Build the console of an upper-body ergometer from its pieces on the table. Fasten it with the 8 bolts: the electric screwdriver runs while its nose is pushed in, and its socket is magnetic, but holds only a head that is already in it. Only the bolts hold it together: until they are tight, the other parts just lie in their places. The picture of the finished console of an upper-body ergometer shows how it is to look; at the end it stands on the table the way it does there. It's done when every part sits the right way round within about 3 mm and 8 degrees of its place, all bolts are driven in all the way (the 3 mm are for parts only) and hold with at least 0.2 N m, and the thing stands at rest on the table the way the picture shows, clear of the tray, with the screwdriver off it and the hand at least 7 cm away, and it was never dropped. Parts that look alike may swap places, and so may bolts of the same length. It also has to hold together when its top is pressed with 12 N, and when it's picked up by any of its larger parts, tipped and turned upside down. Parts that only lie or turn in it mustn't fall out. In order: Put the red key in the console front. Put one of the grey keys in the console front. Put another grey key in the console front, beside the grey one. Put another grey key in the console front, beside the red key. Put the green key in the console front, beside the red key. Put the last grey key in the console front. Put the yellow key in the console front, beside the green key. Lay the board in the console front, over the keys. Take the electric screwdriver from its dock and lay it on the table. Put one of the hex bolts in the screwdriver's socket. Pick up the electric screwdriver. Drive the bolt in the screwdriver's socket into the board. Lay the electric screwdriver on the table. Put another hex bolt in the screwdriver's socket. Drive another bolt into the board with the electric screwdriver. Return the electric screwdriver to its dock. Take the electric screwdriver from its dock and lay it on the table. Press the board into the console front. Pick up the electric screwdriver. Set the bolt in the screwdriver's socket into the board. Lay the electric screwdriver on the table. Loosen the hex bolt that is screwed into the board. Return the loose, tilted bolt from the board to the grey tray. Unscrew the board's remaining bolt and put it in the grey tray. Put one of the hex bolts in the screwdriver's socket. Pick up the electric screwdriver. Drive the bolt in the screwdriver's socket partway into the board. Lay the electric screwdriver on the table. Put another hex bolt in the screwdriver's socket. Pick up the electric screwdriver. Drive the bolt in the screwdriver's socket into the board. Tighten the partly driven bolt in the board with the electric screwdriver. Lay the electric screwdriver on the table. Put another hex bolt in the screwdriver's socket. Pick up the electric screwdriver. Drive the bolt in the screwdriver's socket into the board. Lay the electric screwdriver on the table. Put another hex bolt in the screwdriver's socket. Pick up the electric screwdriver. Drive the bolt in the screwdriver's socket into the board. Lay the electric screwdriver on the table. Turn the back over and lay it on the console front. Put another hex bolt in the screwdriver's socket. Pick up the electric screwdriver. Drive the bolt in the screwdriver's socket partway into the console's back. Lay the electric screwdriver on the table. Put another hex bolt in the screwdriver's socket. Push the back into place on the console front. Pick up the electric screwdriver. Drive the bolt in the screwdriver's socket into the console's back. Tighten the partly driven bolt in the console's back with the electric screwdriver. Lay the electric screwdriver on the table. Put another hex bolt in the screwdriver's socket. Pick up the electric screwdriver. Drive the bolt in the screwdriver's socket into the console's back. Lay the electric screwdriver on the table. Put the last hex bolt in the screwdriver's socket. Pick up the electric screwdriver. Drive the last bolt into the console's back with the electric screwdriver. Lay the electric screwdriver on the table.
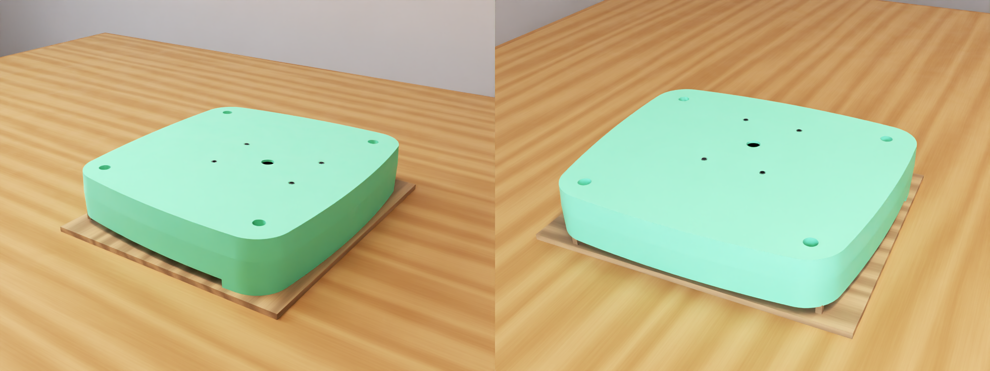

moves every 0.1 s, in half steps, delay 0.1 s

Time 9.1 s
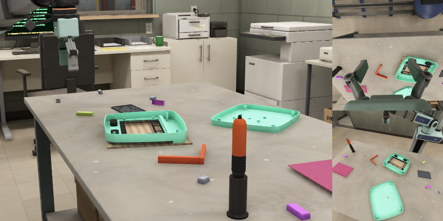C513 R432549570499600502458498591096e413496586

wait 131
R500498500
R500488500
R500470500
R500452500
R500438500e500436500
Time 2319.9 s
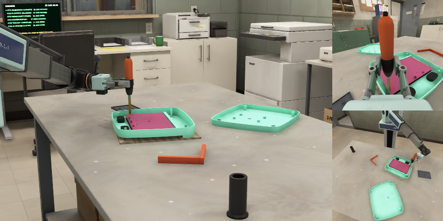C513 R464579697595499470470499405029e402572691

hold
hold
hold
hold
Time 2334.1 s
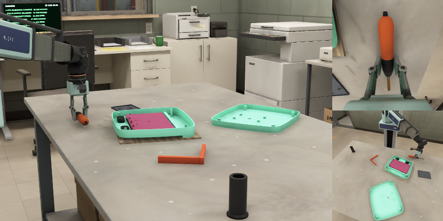C513 R417613691500600498409499458029e408548670

R500512500
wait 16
R500500500
hold
hold
R500502500500500500516
hold
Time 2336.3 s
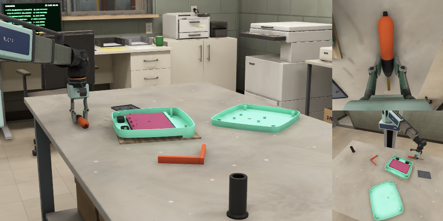C513 R417615691500600498409499458029e408551670

hold
hold
R500490500
R501472502
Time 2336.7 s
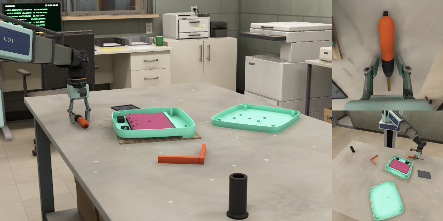C513 R417616691500600498409499458045e408551670

R507454508502506499497
R521442520502514499500
R543450539506528500491
R570470563508542499500
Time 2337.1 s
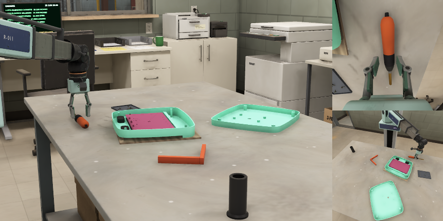C513 R418609693500600499408499461045e409545671

R588490577510554498494
R602500585512560497500
R606502583514562497495
R608502584514562497500
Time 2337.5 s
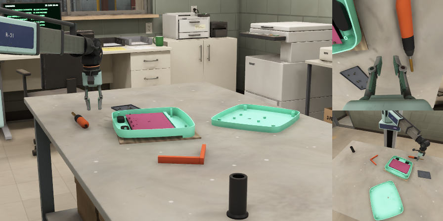C513 R431605704501600504401501489030e421542680

R607500587514562497494
R607500587514562497500
R604500586514560497495
R604502584514560497500
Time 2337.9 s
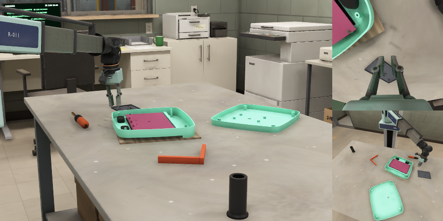C513 R447606717504599509402502522018e435543693

R595506579512556497497
R583512569510550498500
R561522551508538499500
R538532530506522498500
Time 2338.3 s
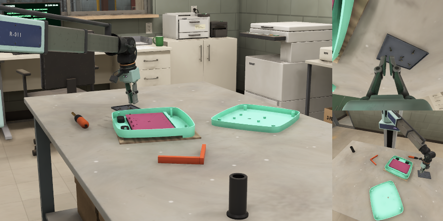C513 R466607733510598514418500557008e448545705

R517530515
hold
R500508500500502500500
hold
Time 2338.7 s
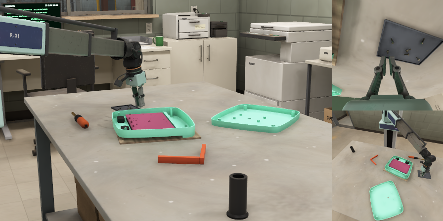C513 R471611737512598515424499565008e452549709

R500500500500500500500
R500500500
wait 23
R500502500
R500510500
